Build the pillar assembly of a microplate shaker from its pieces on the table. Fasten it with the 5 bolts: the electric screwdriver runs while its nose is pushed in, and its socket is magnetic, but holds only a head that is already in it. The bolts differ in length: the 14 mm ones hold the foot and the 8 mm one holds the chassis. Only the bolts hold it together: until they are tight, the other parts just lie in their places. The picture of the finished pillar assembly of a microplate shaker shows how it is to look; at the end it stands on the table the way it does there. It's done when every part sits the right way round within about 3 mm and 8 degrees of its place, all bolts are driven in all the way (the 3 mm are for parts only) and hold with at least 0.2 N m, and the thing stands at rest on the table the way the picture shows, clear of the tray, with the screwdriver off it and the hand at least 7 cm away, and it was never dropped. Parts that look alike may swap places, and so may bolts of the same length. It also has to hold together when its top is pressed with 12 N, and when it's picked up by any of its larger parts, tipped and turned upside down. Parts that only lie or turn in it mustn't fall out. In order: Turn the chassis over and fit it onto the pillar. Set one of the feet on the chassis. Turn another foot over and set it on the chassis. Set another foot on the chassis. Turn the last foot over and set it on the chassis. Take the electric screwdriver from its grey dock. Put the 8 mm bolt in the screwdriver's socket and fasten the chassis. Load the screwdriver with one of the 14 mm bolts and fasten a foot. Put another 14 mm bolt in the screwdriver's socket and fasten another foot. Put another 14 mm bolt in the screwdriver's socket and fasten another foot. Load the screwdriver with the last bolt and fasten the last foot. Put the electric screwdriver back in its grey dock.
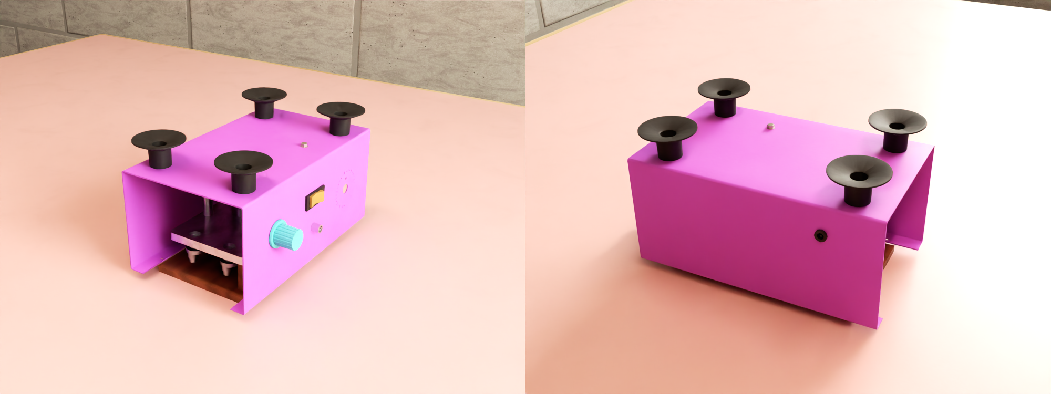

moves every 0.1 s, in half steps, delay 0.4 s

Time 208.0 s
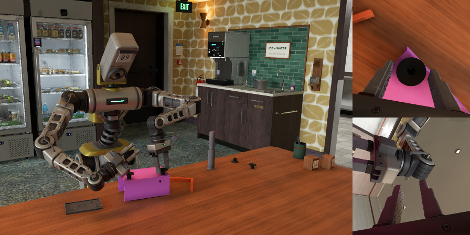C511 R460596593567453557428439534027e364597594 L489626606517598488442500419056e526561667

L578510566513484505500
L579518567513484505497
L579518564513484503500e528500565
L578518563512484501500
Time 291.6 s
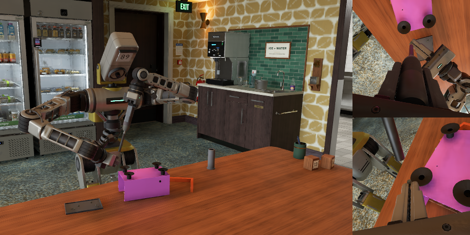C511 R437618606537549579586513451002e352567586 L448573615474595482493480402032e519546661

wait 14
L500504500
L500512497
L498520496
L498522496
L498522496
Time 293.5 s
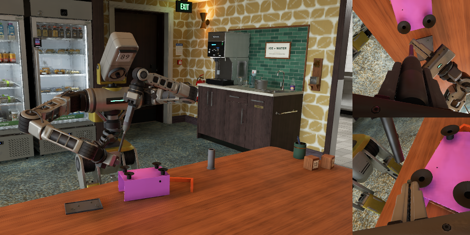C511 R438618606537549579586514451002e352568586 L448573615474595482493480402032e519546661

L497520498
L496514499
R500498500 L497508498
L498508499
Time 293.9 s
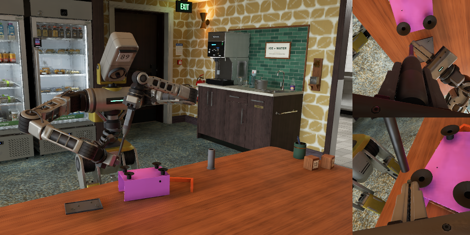C511 R438618606537549579586514451002e352568586 L448577614474595482493480402032e519548661

L501508498
L501504498
L500502497
L497500498
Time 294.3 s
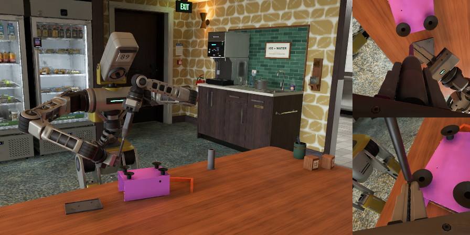C511 R438618606537549579586514451002e352568586 L447580613474595482493480402032e519550660

L496500499
L494500501
L496500502
L498500503
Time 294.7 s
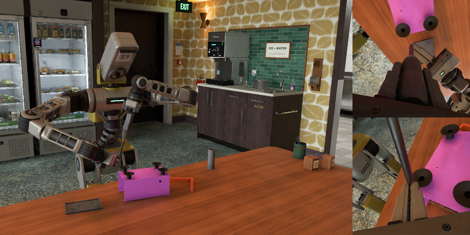C511 R437618606537549579586514451002e352568586 L447581613474595483493480402032e519551660

hold
L502502501
L503502502
L504502501
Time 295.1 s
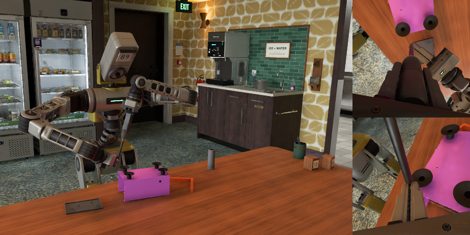C511 R437618606537549579586514451002e352568586 L447581613475595482493480402032e518550660

hold
L500502497
L495506496
L494508495
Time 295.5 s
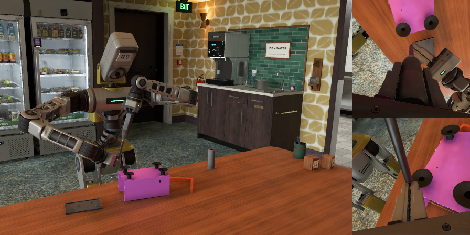C511 R438618606537549579586514451002e352568586 L447581613474595482494480402032e519551660

L494510495
L495510496
L495510496
hold
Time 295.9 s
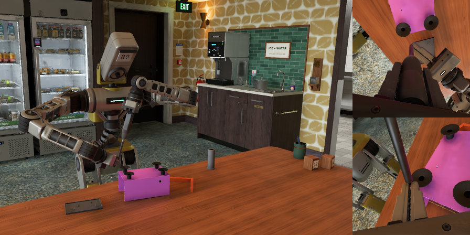C511 R437618606537549579586514451002e352568586 L447581613474595483493480402032e519551660

hold
L500502500
L502496501
L503494502
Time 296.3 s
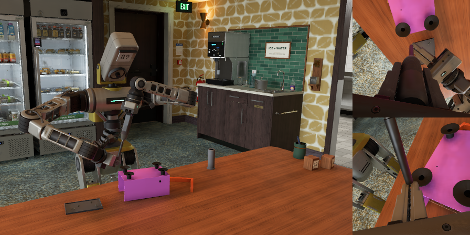C511 R437618606537549579586514451001e352568586 L446583612475595483493481402032e518551659

hold
hold
L498500499
hold
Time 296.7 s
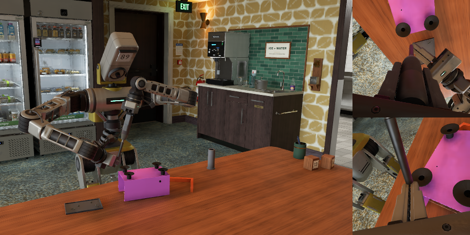C511 R437618606537549579586514451001e352568586 L447582613474595483493481402032e518551660

hold
hold
hold
hold
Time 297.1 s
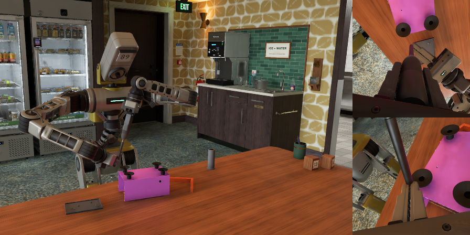C511 R437618606537549579586514451001e352568586 L447582613474595483493480402032e519551660

hold
hold
hold
hold
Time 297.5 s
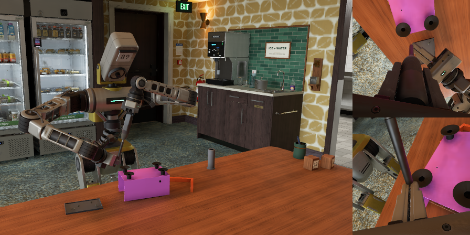C511 R437618606537549579586514451001e352568586 L447582613474595483493480402032e518551660

hold
hold
hold
hold
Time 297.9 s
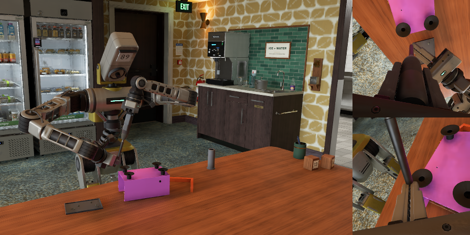C511 R437618606537549579586514451001e352568586 L447582613474595483493480402032e518551660

hold
hold
hold
hold
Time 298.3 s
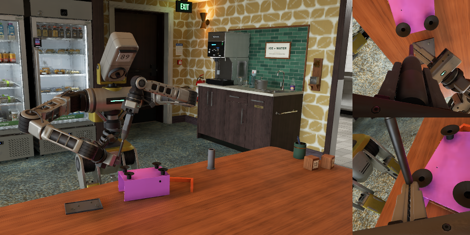C511 R437618606537549579586514451001e352568586 L447582613474595483493480402032e518551660

hold
hold
hold
hold
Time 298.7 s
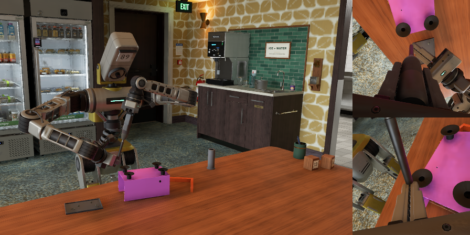C511 R437618606537549579586514451001e352568586 L447582613474595483493480402032e518551660

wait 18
R500500500500500500514
R500500500500500500512
hold
hold
L502494501
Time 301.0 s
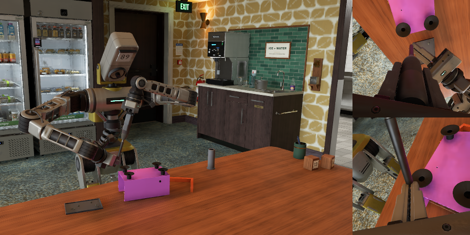C511 R437618606537549579586514451002e352568586 L447582613474595483493480402032e518551660

L509476505501500498500
L518462509505498494500
L527484508511496486500
L532516505517494478500
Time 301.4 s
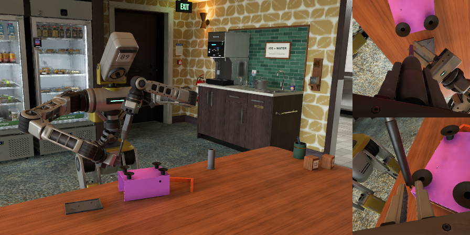C511 R438617606537549579586514451014e352568586 L447582613474595482493480402032e518551660

L535532504520492475500
L530530503518494476500e485480490
L522522504514496483500e489476494
L514512501509496489500
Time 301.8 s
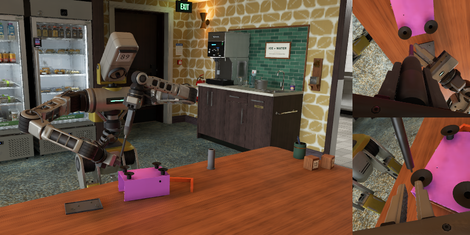C511 R438618606537549579586514451014e352568586 L449577614477596485494483402032e518547660

L507506501e496488499
hold
hold
hold
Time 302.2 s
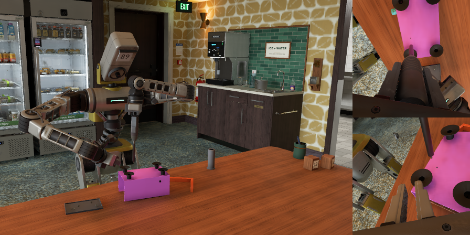C511 R437618606537549579586514451014e353567586 L456584615496600499497498400032e515544658

hold
hold
hold
hold
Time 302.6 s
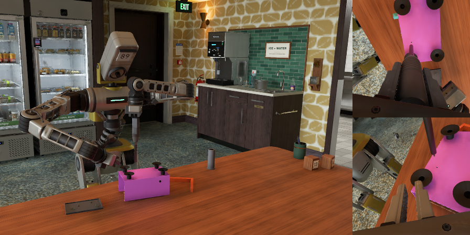C511 R437618606537549579586514451014e353567586 L457585615498600500498500400032e515542658

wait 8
L500500500
L502504501
L502510501
L500516500
L500522500
L500524500
L500520500
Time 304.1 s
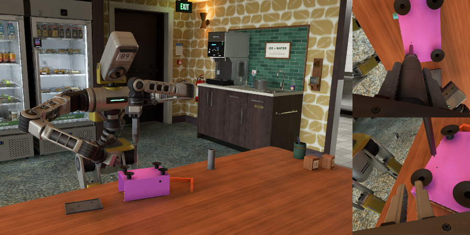C511 R437618606537549579586514451014e353567586 L458586615498600500498500400032e515543658

L500516500
L499512502
hold
L500500500
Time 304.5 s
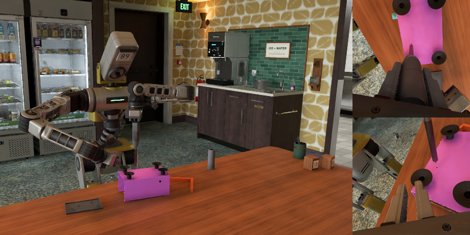C511 R437618606537549579586514451014e353567586 L458591615498600500498500400032e515545658

hold
hold
hold
hold
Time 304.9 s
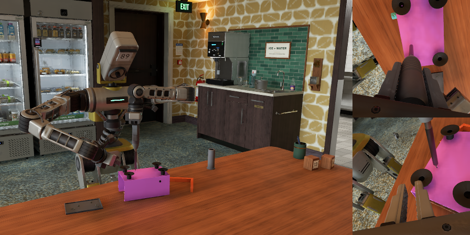C511 R437618606537549579586514451014e353567586 L457593615498600500498500400032e516546658

hold
hold
L500500500
L503506500
L503510500
hold
L500502500
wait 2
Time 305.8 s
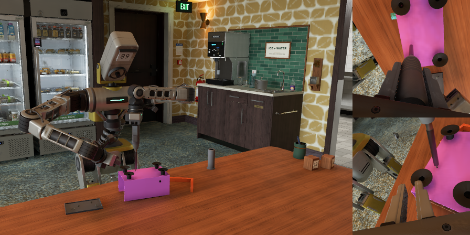C511 R437618606537549579586514451014e353567586 L458594615498600500498500400032e516547658

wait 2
L500500500
L501500498
L502498497
L505498497500500497500
L508498496
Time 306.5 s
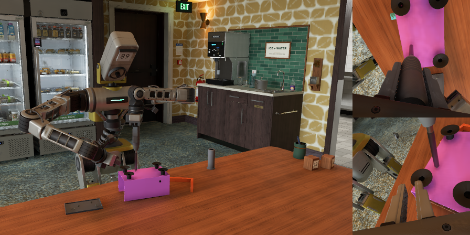C511 R437618606537549579586514451014e353567586 L458595615498600500498500400032e516547658

L508498496
hold
L500498500
L496498502
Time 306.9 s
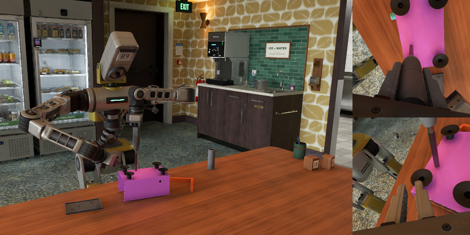C511 R437618606537549579586514451014e353567586 L458595614498600501498501400032e516548658

L495502503
L496506502
L496508502
hold
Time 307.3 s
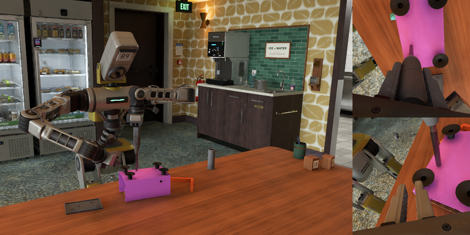C511 R437618606537549579586514451014e353567586 L459595614498600501498500400032e516547658

R500500500
hold
hold
R500500500
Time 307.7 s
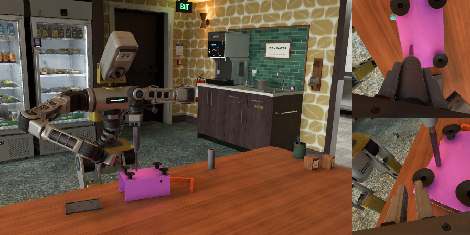C511 R437618606537549579586514451014e353567586 L458595614500600499498499400032e516547658

L499506502
L499508502
L499510502
L497510500
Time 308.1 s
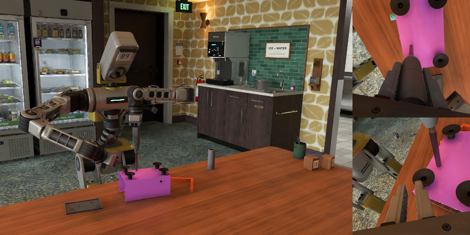C511 R437618606537549579586514451014e353567586 L458595614500600500498500400032e515547658

hold
L499510502
hold
L500510500
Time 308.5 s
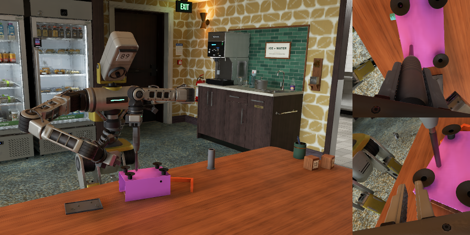C511 R437618607537549579586514451014e353567586 L458596614500600499498499400032e516547658

hold
hold
L497512500
hold
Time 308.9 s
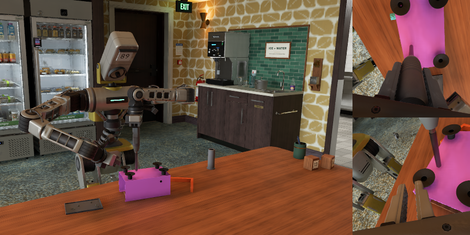C511 R437618607537549579586514451014e353567586 L458596615500600500498500400032e516548658

hold
hold
hold
L498508503
